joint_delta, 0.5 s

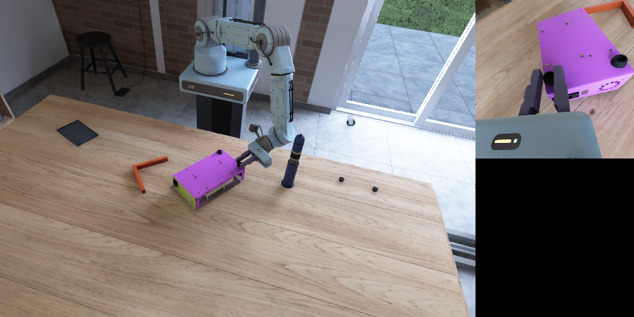R joints -51 69 -5 89 -109 87 -48, 571 286 95, 75 -62 -22, -64 -77 0, 18. Torso joints 566. Base. Camera 1325 427 825, -71 -14 -69, -26 96 7

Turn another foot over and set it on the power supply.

R499508499494500500501496
